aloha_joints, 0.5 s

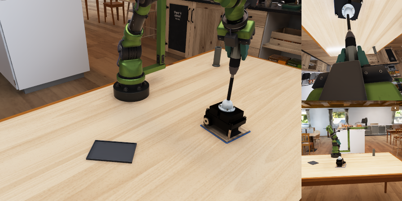R joints 20 33 29 62 -20 113 44, 467 81 295, -12 52 -84, -97 -23 -1, 35. Camera 875 -647 553, -66 58 -48, 66 75 0
[0.355, 0.576, 0.503, 1.086, -0.349, 1.979, 0.775, 0.37]

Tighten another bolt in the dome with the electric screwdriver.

[0.371, 0.609, 0.489, 1.105, -0.333, 1.924, 0.754, 0.00]
